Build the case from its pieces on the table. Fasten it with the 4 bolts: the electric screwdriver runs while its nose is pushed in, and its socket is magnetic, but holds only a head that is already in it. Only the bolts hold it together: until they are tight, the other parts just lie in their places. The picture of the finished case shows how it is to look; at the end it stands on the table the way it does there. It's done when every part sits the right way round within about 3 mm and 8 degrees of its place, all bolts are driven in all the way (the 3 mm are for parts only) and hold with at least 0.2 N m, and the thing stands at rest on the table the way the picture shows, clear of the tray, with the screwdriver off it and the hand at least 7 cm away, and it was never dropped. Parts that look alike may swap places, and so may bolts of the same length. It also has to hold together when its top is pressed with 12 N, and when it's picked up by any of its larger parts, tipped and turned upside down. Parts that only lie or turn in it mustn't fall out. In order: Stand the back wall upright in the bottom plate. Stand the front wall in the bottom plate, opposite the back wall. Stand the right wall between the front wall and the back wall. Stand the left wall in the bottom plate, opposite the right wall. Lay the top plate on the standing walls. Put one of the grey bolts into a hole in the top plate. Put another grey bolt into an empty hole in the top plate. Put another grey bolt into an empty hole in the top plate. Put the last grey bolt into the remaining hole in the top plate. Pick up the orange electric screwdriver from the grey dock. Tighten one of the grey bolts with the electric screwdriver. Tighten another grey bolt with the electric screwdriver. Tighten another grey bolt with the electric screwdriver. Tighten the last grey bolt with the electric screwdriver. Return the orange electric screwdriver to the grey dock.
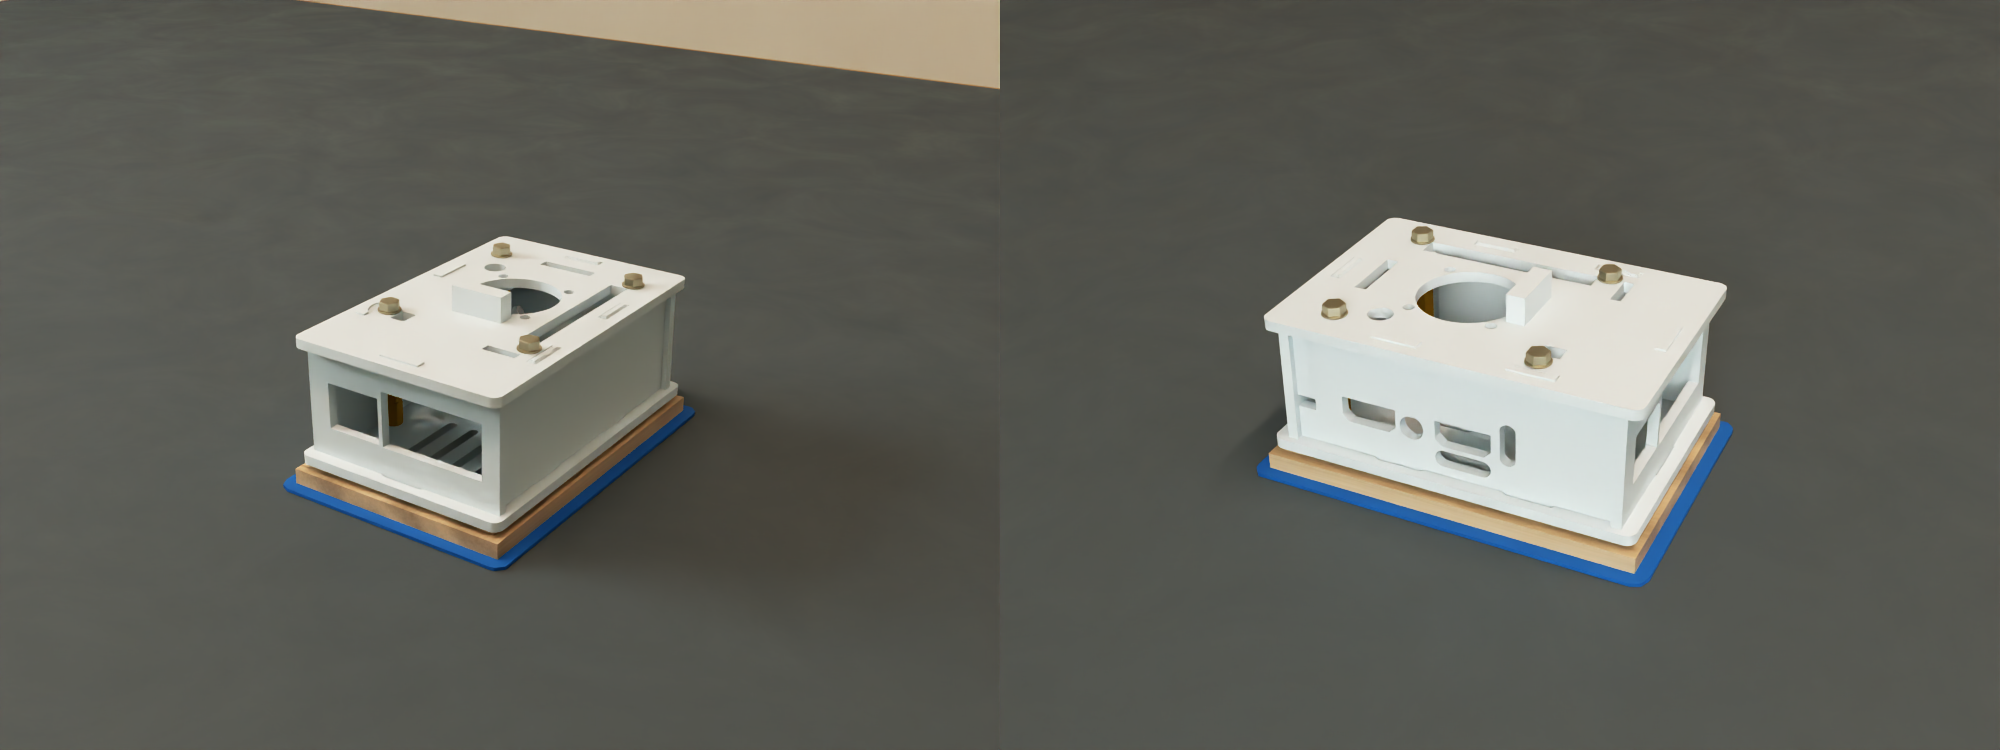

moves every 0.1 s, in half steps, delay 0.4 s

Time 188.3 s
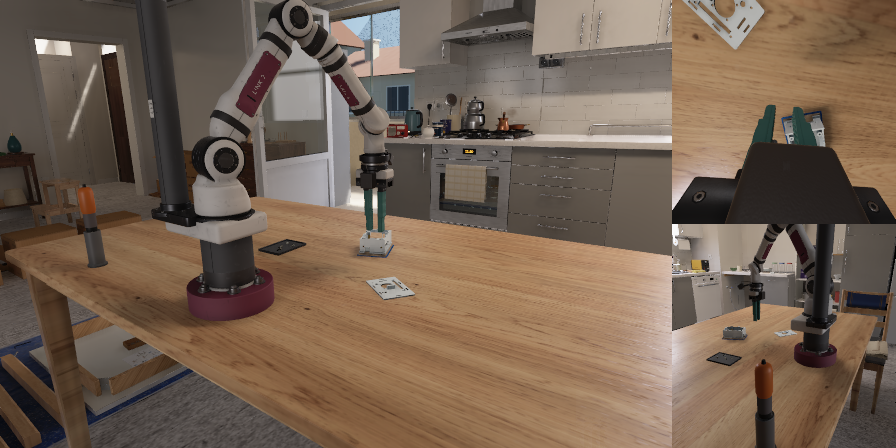C515 R522571513501600502418500557020

R503504455497524501500
R503504455499524502500
R501504466500518500500
R501504466498518499500
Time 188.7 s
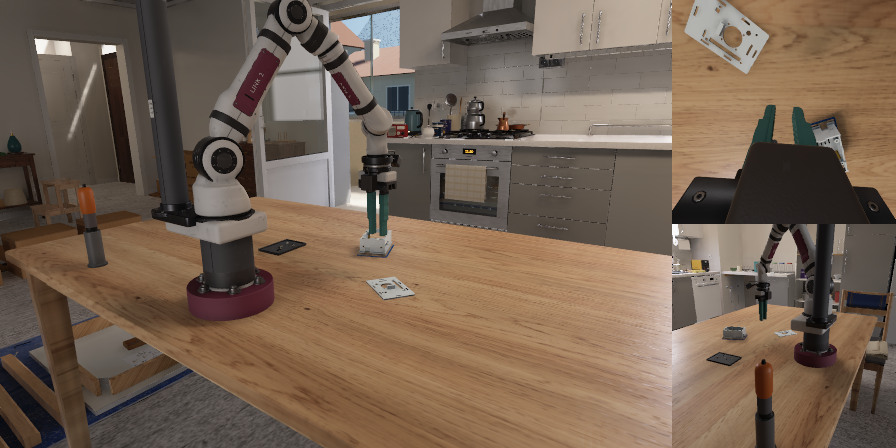C515 R523571504501600501427499569020

R503506458497522501500
R503506455497524501500
R500508463498520499500
R501508466498518499500
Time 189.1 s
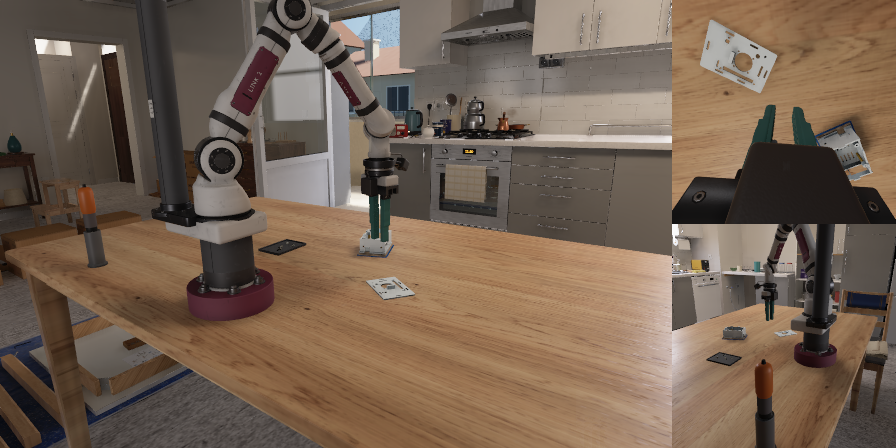C515 R523572496500600502439499579020

R500510463499520502500
R501510459499522502500
R501510459498522499500
R501510462498520499500
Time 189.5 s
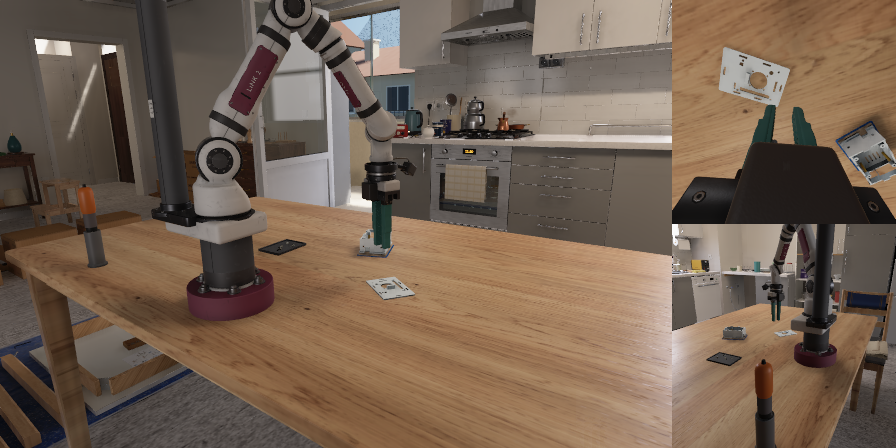C515 R523574488501600501452500588020

R500512468498518499500
R501514475498514499500
R500518479499510502500
R501522487499508502500
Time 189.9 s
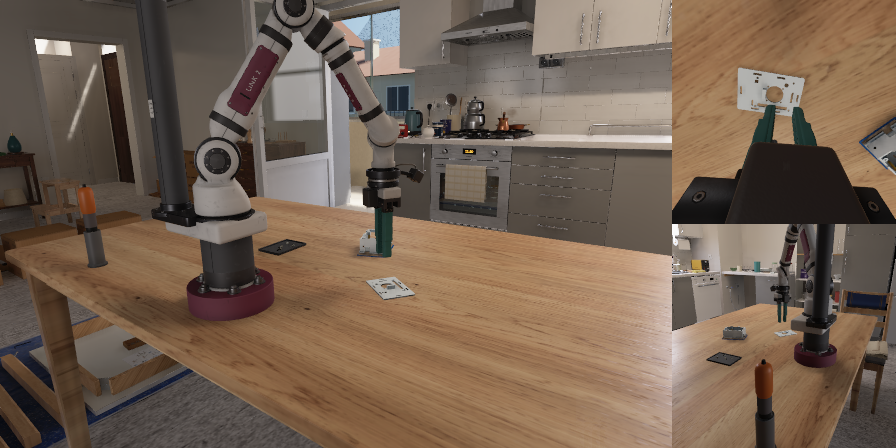C515 R523576479500600501466499594020

R500522493
R501516498
R500508500
hold
